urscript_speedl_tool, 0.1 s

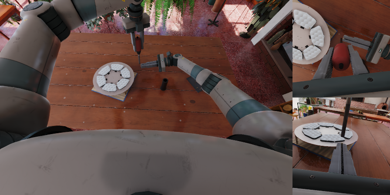R -29 611 557, -98 17 -5, -5 0 100, 2. L -49 450 555, 0 100 -1, 89 0 45, 36. Base. Camera 707, 0 90 43, 100 0 0

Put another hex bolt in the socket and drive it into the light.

speedl(in_tool([0.000, 0.000, 0.000, 0.00, 0.00, 0.00]), a=5) # right
rq_move(255) # right
speedl(in_tool([0.000, 0.000, 0.000, 0.00, 0.00, 0.00]), a=5) # left
rq_move(255) # left
set_base([0.000, 0.000, 0.00])
